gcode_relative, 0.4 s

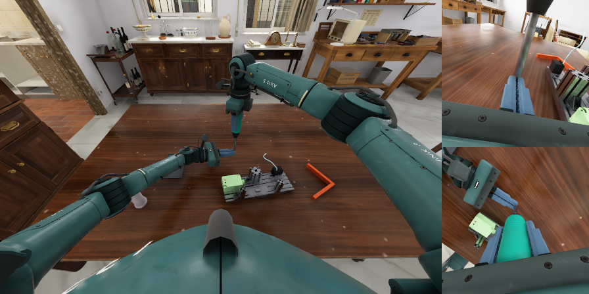R 580 -62 230, 0 0 -100, 89 -46 0, 36. L 577 -52 74, 26 -95 -16, -97 -26 0, 2. Base. Head 0 45. Camera 111 0 576, 71 0 -71, 0 -100 0

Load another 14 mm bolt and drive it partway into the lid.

T1 G91 G1 X0.3 Y-0.1 Z0.1 A-0.2 B-0.1 C9.7 S0.4
T2 G91 G1 X0.0 Y0.2 Z0.5 A0.0 B0.0 C0.0 S0.0
